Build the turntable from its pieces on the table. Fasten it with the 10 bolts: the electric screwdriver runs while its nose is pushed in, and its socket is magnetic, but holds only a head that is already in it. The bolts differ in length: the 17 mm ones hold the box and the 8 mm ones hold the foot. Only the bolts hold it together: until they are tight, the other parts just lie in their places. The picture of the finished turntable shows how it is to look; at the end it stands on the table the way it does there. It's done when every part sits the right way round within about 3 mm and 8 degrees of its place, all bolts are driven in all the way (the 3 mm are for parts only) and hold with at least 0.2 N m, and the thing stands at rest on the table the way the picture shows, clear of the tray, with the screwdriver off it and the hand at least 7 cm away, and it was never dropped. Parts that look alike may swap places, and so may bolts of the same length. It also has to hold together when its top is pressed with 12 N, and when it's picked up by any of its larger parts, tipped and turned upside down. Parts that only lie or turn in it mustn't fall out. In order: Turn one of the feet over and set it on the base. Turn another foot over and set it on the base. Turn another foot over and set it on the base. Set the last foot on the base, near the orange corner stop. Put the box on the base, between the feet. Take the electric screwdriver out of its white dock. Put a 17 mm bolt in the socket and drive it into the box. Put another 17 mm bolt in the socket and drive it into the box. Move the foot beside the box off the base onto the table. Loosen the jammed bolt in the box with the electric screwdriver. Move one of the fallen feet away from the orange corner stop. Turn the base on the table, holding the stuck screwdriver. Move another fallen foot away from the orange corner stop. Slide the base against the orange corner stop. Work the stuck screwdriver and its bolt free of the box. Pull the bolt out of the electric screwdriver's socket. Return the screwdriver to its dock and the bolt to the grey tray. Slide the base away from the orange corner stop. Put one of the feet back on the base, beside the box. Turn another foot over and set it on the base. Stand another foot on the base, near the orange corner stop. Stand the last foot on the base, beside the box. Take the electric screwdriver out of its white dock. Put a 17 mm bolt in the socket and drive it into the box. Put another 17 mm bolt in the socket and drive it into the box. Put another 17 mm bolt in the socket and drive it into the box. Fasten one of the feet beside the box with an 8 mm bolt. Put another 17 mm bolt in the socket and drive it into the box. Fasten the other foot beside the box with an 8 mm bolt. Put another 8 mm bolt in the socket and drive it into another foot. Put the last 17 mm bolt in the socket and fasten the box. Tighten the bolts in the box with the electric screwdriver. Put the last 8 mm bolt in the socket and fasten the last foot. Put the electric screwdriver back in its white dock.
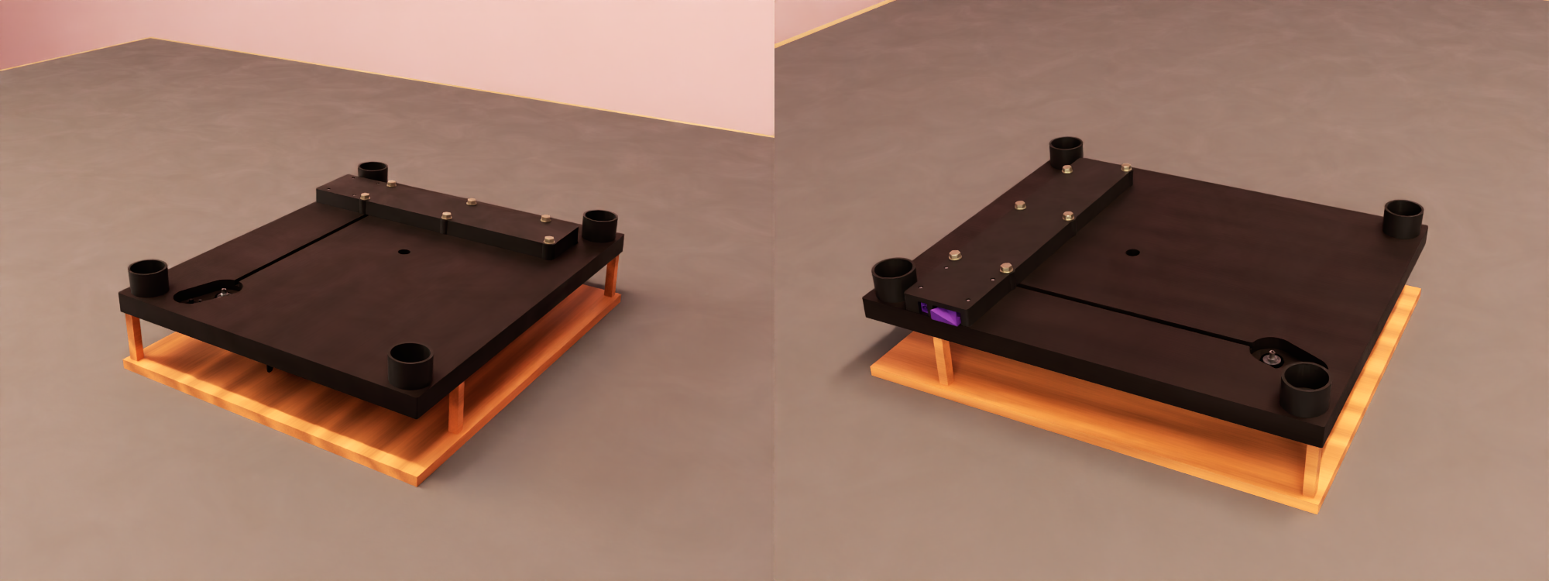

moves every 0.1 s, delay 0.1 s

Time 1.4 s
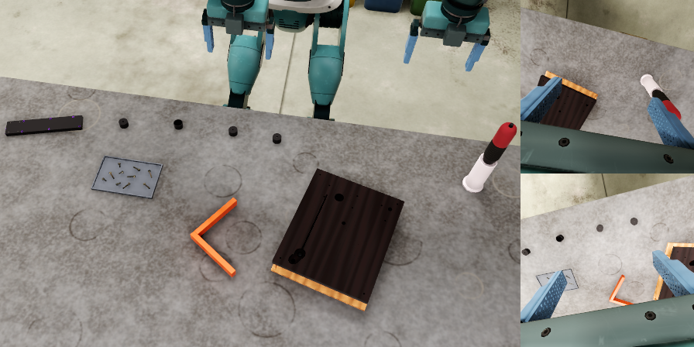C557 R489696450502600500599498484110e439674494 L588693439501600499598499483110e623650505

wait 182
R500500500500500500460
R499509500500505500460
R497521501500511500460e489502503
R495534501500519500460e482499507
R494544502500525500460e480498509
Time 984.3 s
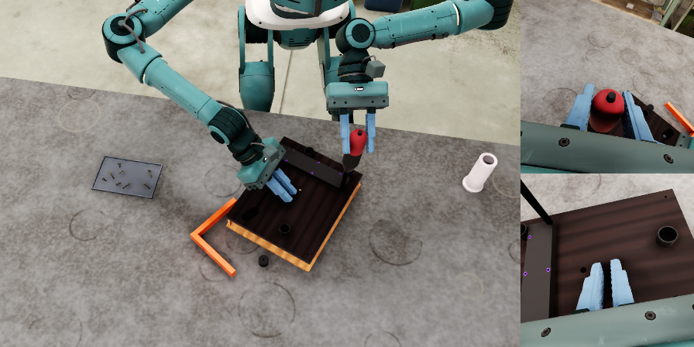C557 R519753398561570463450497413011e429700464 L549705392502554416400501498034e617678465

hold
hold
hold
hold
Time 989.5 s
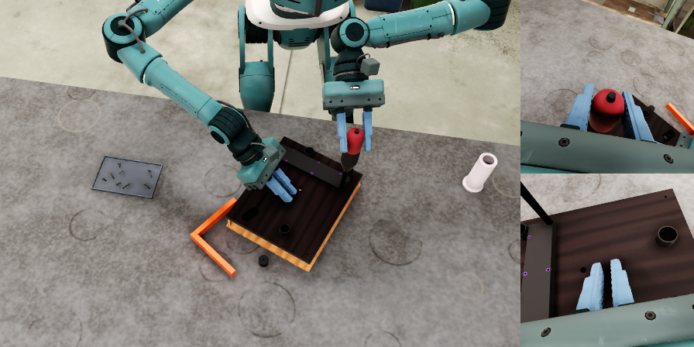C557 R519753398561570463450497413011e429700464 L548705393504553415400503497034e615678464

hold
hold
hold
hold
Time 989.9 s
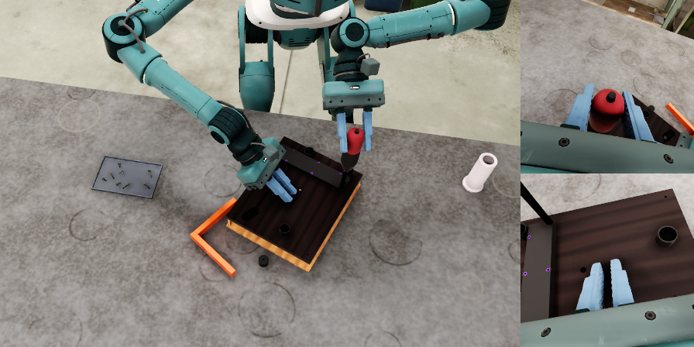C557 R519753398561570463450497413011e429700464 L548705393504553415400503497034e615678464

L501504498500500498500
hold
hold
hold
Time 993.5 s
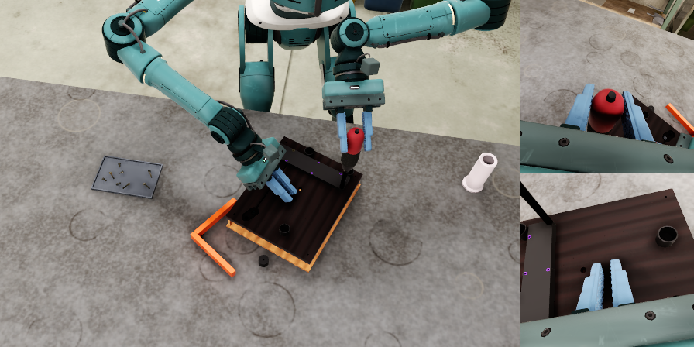C557 R519753398561570463450497413011e429700464 L548705393504552415400503497034e615678464

hold
hold
hold
hold
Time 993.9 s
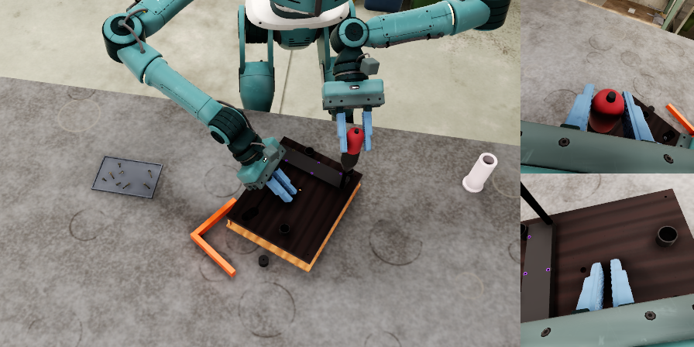C557 R519753398561570463450497413011e429700464 L548705393504552415400503497034e615678464

hold
hold
L501504498
L503504498
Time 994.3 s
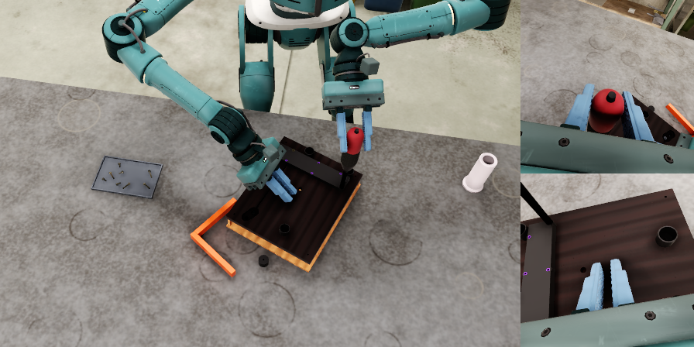C557 R519753398561570463450497413011e429700464 L548705393504552415400504497034e615678464

L505504497
R497527503 L506504497501500499500
L506504497
L506504497500500498500
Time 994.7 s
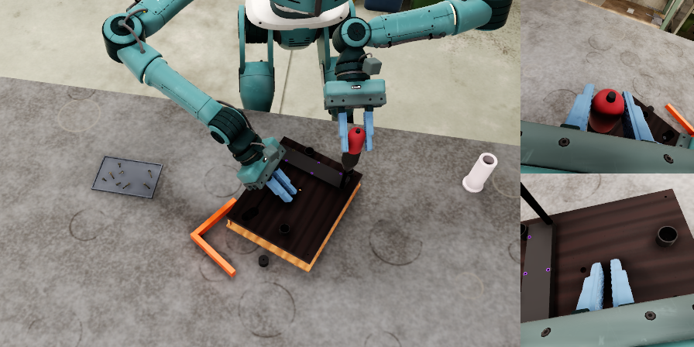C557 R519753398561570463450497413011e429700464 L549705393503552415400502497034e616678465

hold
hold
hold
hold
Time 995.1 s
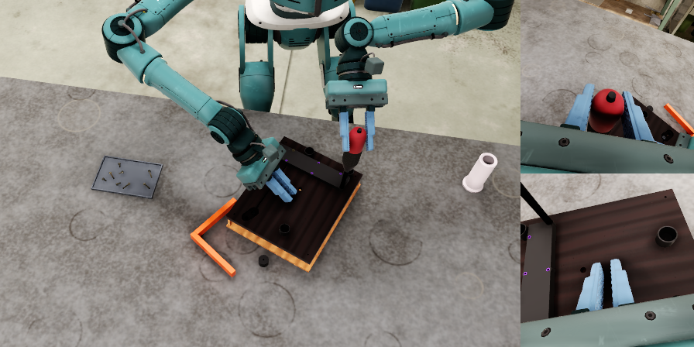C557 R519753398561570462450497413012e429700464 L549705393502552414400501498034e617679465

hold
hold
hold
hold
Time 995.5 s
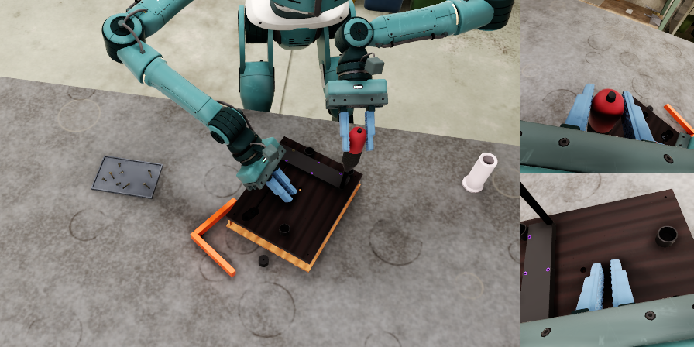C557 R519753398561570462450497413012e429700464 L549705393502552414400501498034e617679465

hold
hold
hold
hold
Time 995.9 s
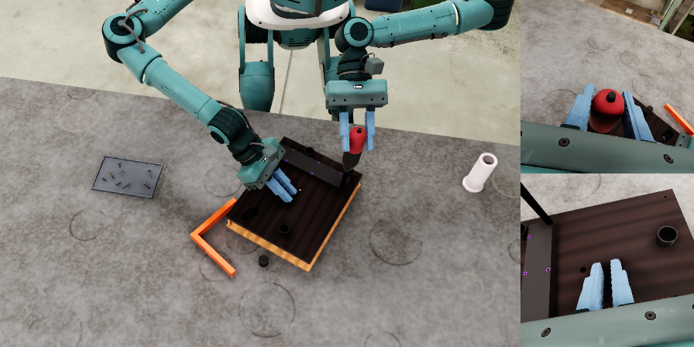C557 R519753398561570462450497413012e429700464 L549705393502552414400501498034e617679465

hold
hold
L506503496
L508503496
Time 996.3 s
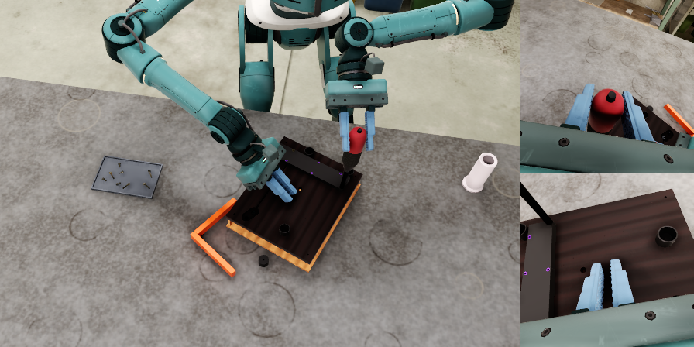C557 R519753398561570462450497413012e429700464 L549705393502552414400501498034e617679465

L510503496500499498500
L511503496
hold
hold
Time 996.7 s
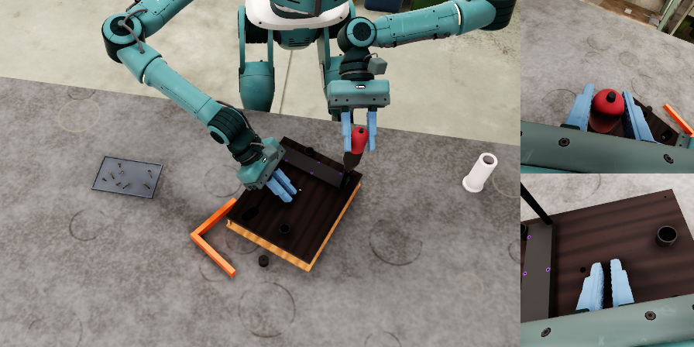C557 R519753398561570462450497413012e429700464 L550705393501552414400499498034e618679465

hold
hold
hold
hold
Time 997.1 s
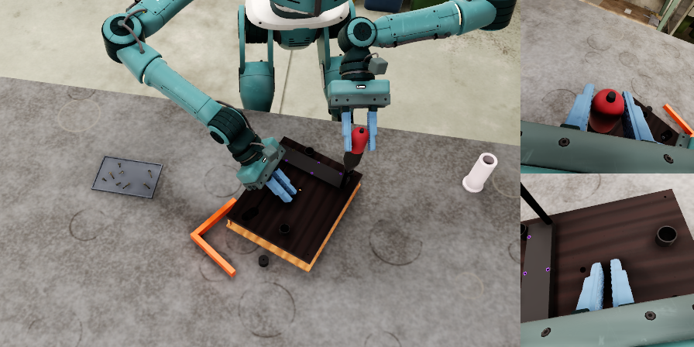C557 R519753398561570462450497413012e429700464 L550705393501552414400499498034e619679465

hold
hold
hold
hold
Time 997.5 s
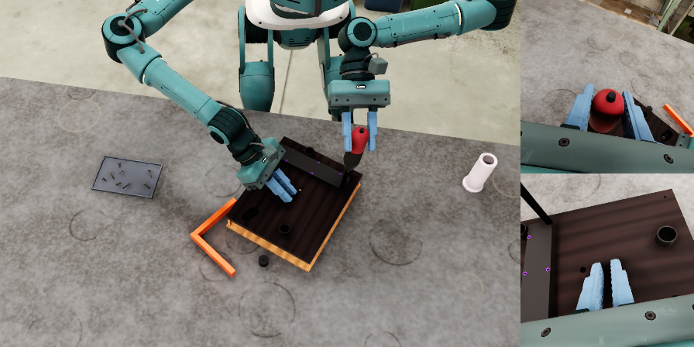C557 R519753398561570462450497413012e429700464 L550705393501552414400499498034e619679465

hold
hold
hold
L510503496501499497500
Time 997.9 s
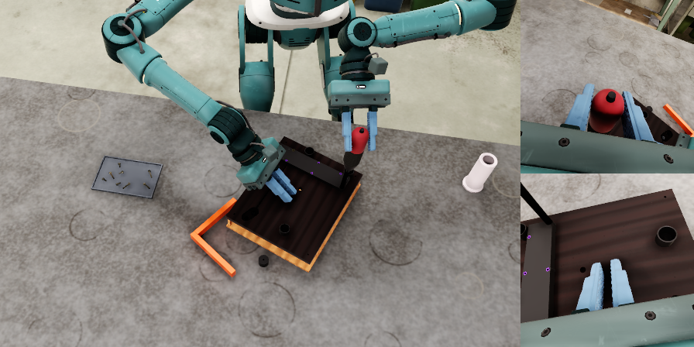C557 R519753398561570462450497413012e429700464 L550705393501552414400499498034e619679465

R497528504 L511502495
L512502495e504495503
L513501495501498497500
L513501495500498497500
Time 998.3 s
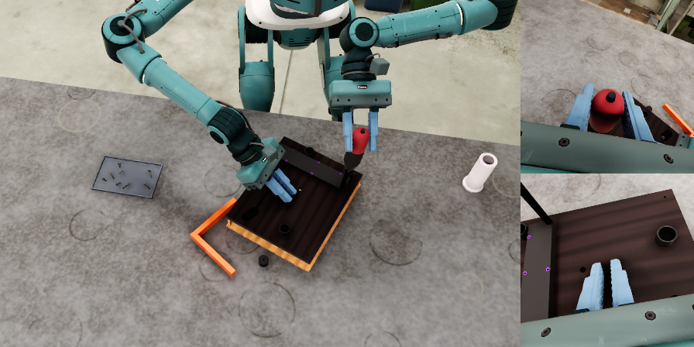C557 R518753398561569462450497413011e429701464 L551705393500552415400498499034e620679466

L512501495500498497500
hold
R497528504
hold
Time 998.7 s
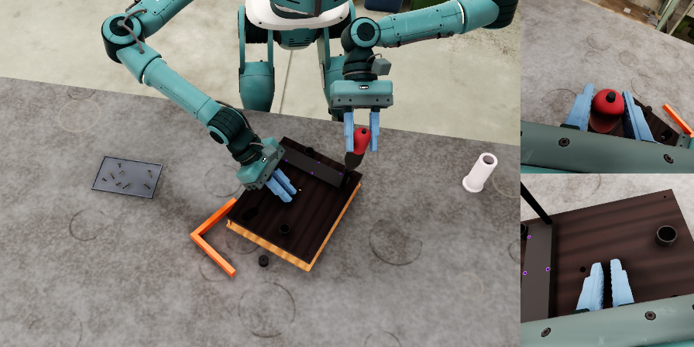C557 R518753398561569462450497413011e429701464 L551705393500552415400498499034e620679466

hold
R497528504
hold
hold
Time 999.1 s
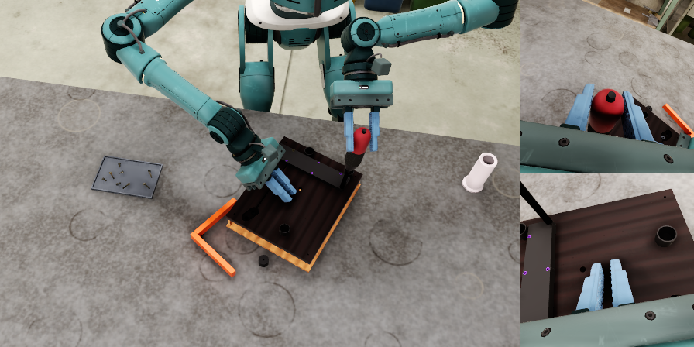C557 R518753398561569462450497413011e429701464 L551705393500552415400498499034e620679466

hold
hold
hold
hold
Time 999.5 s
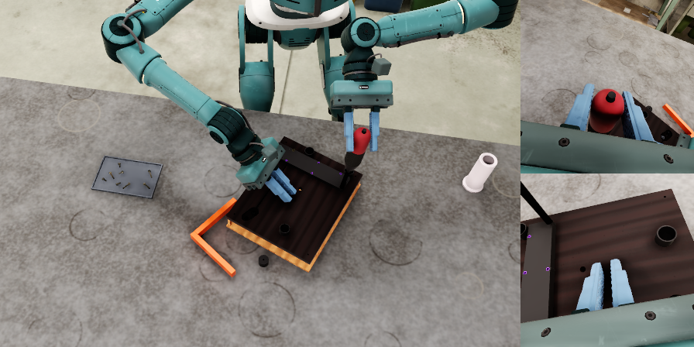C557 R518753398561569462450497413011e429701464 L551705393500552415400498499034e620679466

hold
hold
L512502495
R496528504
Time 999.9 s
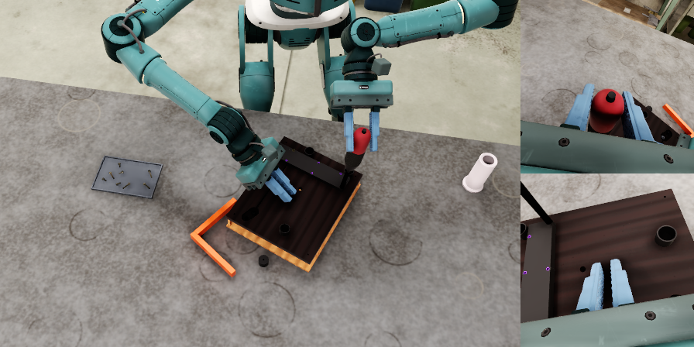C557 R518753398561569462450497413011e429701464 L551705393500552415400498499034e620679466

L513502496500498497500
L513503496
L513503495500498497500
hold
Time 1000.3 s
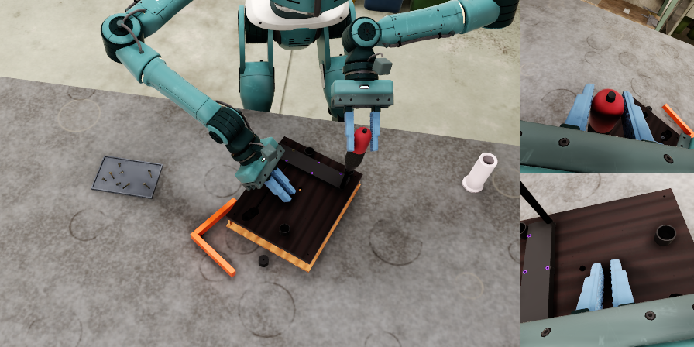C557 R518753398561569462450497413011e428701464 L551705393500552414400498499034e621679466

hold
hold
hold
hold
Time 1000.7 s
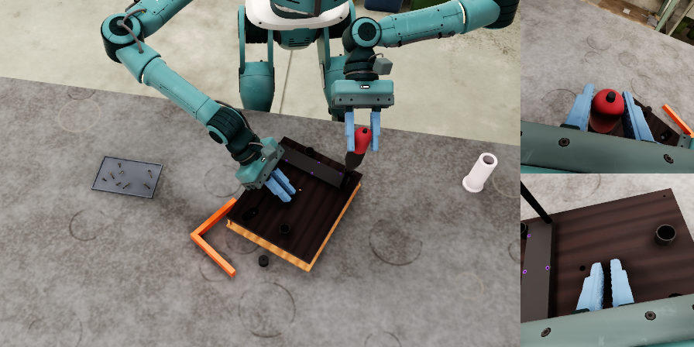C557 R518753399561569462450497413011e428701464 L551705393500552414400497499034e621679466

hold
hold
hold
L512503495500498497500
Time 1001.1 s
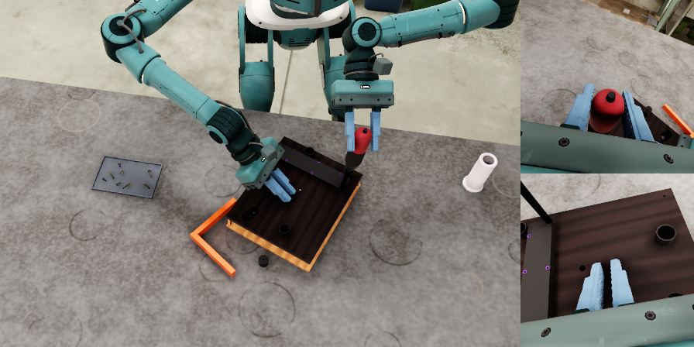C557 R518753399561569462450497413011e428701464 L551705393500552414400498499034e621679466

hold
hold
hold
R496528503
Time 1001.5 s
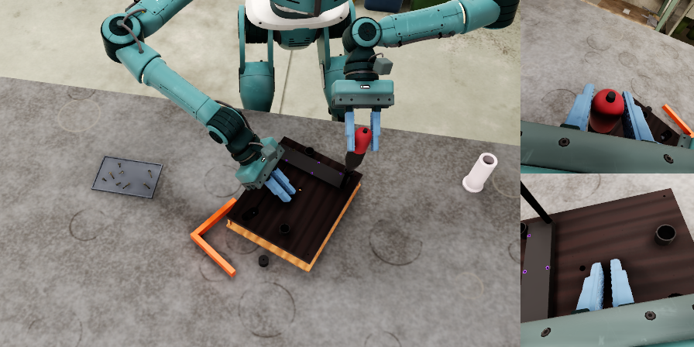C557 R518753399561569462450497413011e428701464 L551705393500552414400497499034e621679466

hold
hold
L512503494
R496528504
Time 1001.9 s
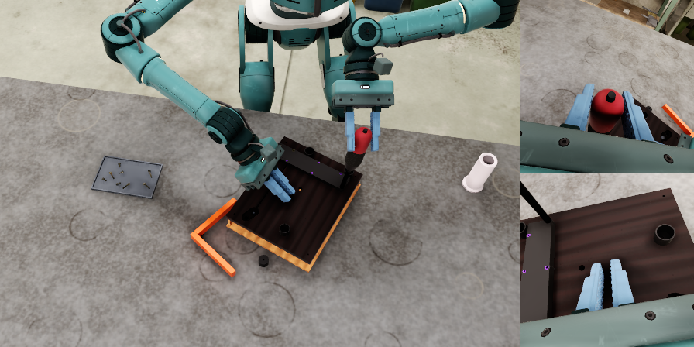C557 R518753398561569462450497413012e428701464 L551705393500552414400497499034e621679466

L512503495499498498500
hold
hold
hold
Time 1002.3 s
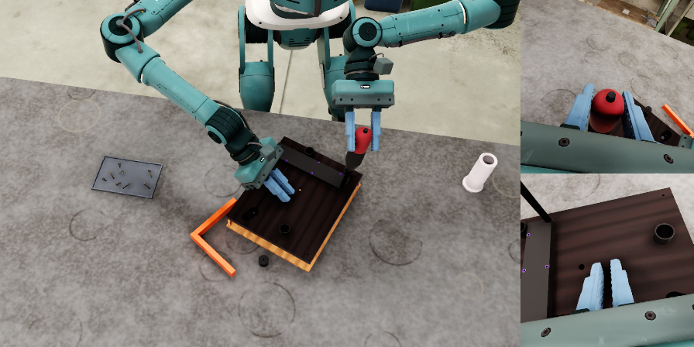C557 R517753399561569462450497413011e428701464 L552705393499551414400497499034e621679466

hold
hold
hold
hold
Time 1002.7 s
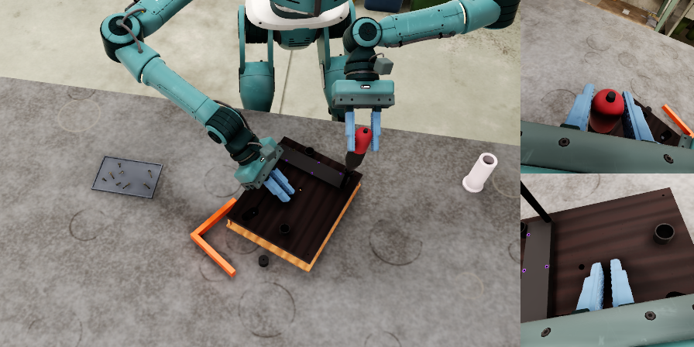C557 R517753399561569462450497413011e428701464 L552705393499551414400497499034e621679466

hold
hold
hold
hold
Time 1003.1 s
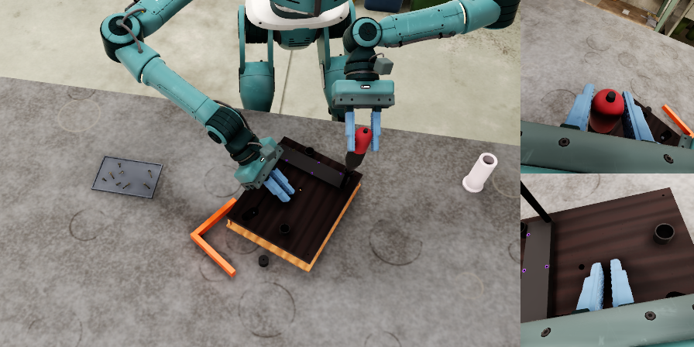C557 R517753399561569462450497413011e428701464 L552705393499551414400497499034e621679466

L512503494
R497528503
hold
R496528503 L512502494
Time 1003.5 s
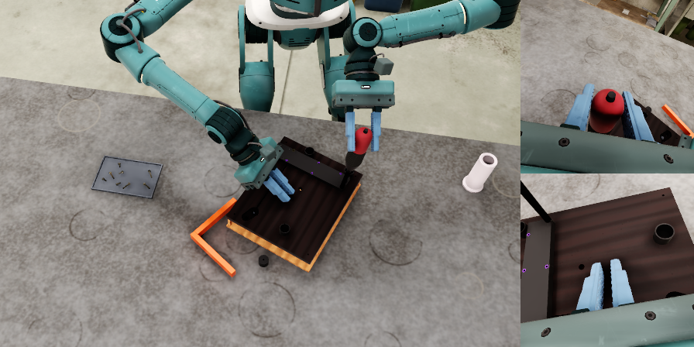C557 R517753398561569462450497413012e428701464 L552705393499551414400497499034e621679466

hold
hold
hold
hold
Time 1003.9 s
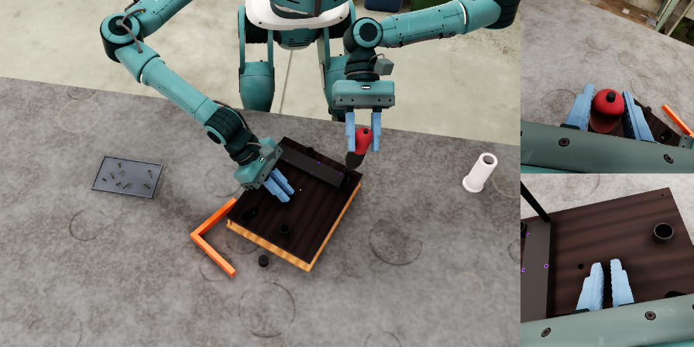C557 R517753398561569462450497413012e428701464 L552705393499551414400497499034e621679466

hold
hold
hold
R497528504
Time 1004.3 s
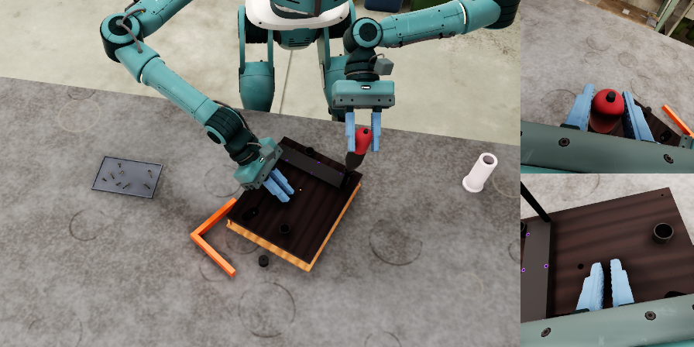C557 R517753398561569462450497413012e428701464 L552705393499551414400497499034e621679466

hold
hold
hold
hold
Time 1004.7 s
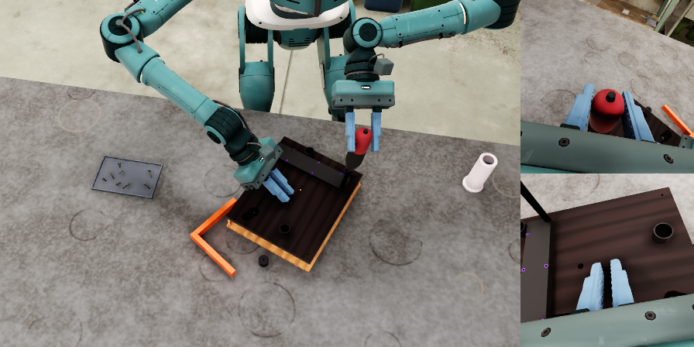C557 R517753398561569462450497413011e428701464 L552705393499551414400497499034e621679466

hold
hold
R496528504
L513503495499497498500
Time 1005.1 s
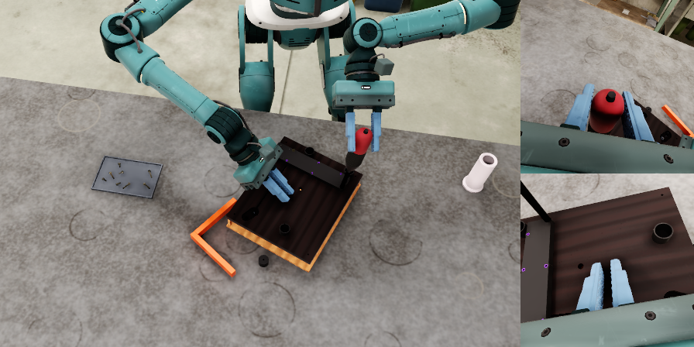C557 R517753398561569462450497413011e428701465 L552705393499551414400497499034e621679466

hold
hold
R497528503 L512503494
hold
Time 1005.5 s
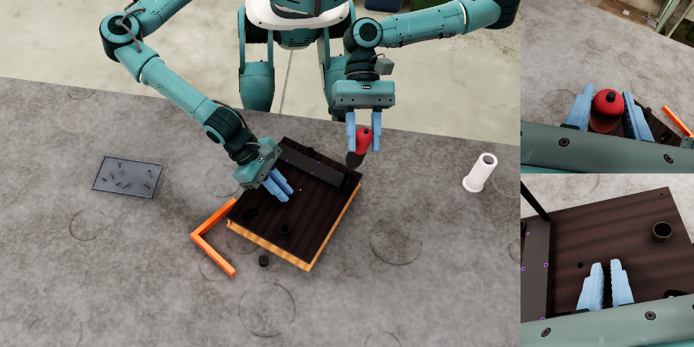C557 R517753399561569462450497413011e428701465 L552705393499551414400497499034e621679466

hold
R497529504
hold
hold
